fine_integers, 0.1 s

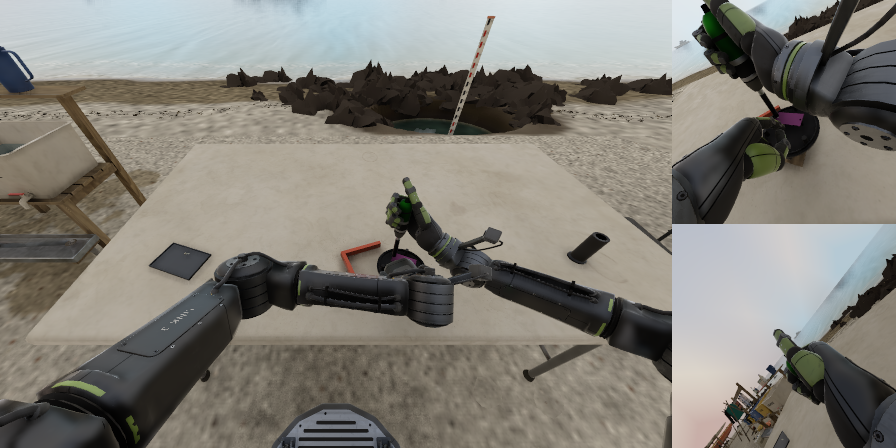R 485 -100 248, -1 98 20, 98 -3 21, 0, tips 68 94 80, 22 47 83, 5 36 71, -12 35 70, -28 43 74. L 389 -173 83, 7 -25 -97, -97 -26 0, 0, tips 32 -78 94, 28 -110 121, 6 -40 64, -10 -38 59, -22 -37 55. Base. Head 0 45. Camera 103 -3 592, 71 0 -71, 0 -100 0
48539,-9968,24769,-9577,-12082,-14573,0,6765,9433,7966,2182,4722,8305,512,3598,7109,-1154,3475,7026,-2797,4330,7391,38915,-17267,8269,23580,-18068,3077,0,3242,-7822,9425,2827,-10956,12114,562,-4012,6399,-974,-3798,5877,-2215,-3716,5459,0,0,0,6,7860

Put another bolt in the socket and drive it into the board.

48539,-9877,24458,-9557,-12035,-14574,0,6384,9586,7976,2183,4725,8185,497,3747,6846,-1165,3609,6736,-2786,4314,7243,38940,-17252,8281,23580,-18067,3074,0,3210,-7823,9403,2837,-10975,12107,588,-4019,6406,-977,-3804,5867,-2207,-3708,5455,10,-6,-3,8,7861
